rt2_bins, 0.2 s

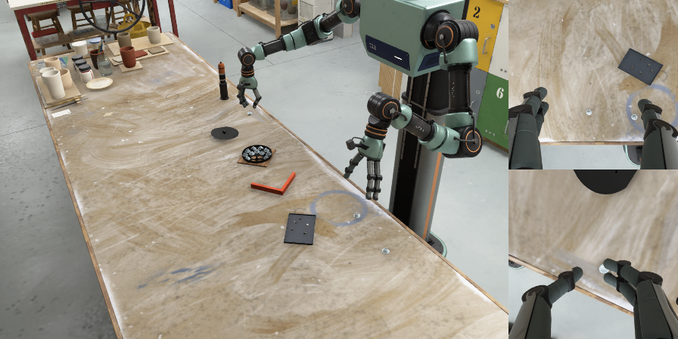R 388 -603 75, 0 0 -100, 54 -84 0, 29, tips 0 -24 146, 12 23 147, -12 23 147. L 503 358 257, 36 10 -93, -14 -98 -16, 126, tips 0 75 145, 12 -74 147, -12 -74 147. Base. Camera 1250 1246 1108, -35 -75 -57, -89 46 -6

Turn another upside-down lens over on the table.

0 129 130 129 127 128 128 195 128 128 128 128 128 128 128 128 128 129 130 127 128 128 128 0 128 128 128 128 128 128 128 128 128 122 118 128
